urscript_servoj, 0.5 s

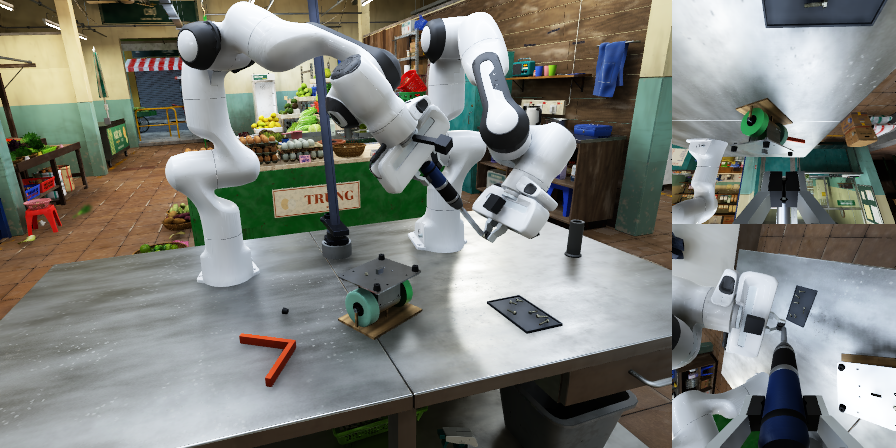R joints 7 3 36 120 47 38 -9, 490 93 360, 0 64 -77, 31 -73 -61, 31. L joints 13 -3 -8 146 55 49 53, 489 245 196, -1 -62 -79, 100 0 -1, 3. Camera 1300 -319 541, -92 23 -31, 25 97 -5
servoj([0.1169, 0.0450, 0.6268, 2.1027, 0.8186, 0.6685, -0.1516]) # right
rq_move(155) # right
servoj([0.2273, -0.0447, -0.1449, 2.5519, 0.9618, 0.8494, 0.9185]) # left
rq_move(246) # left

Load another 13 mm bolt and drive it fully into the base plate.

servoj([0.1161, 0.0433, 0.6267, 2.1029, 0.8246, 0.6695, -0.1560]) # right
rq_move(255) # right
servoj([0.2293, -0.0545, -0.1415, 2.5516, 0.9560, 0.8520, 0.9316]) # left
rq_move(254) # left
